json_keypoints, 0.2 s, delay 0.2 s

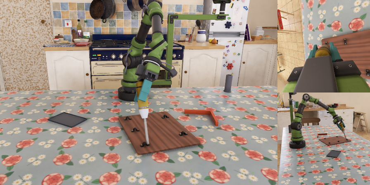R 500 -4 166, 47 -35 -81, -88 -20 -42, 41. Camera 1259 -83 433, -95 9 -31, 9 100 1
{"arm": {"points": [444.1, 37.4, 263.1, 527.0, 1.8, 178.4, 473.1, -10.4, 152.7]}}

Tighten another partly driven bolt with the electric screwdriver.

{"arm": {"points": [441.6, 37.1, 270.9, 507.1, -2.0, 177.7, 488.2, -6.2, 168.6]}}
